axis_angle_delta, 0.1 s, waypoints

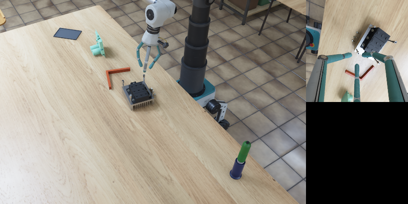R 461 159 133, 17 -4 -98, 97 -18 17, 36, tips 0 -25 199, 21 12 200, -21 12 199. Base. Camera 1095 1188 1141, -38 -58 -72, -84 54 1

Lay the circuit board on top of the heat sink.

position: 1.6 -8.6 0.8; rotation: 0.07 0.98 0.16 3.9; gripper: 4.9; thumb: 0.0 -0.6 0.0; index: 0.5 0.3 0.0; middle: -0.5 0.3 0.0
base: 0.0 0.1 0.0
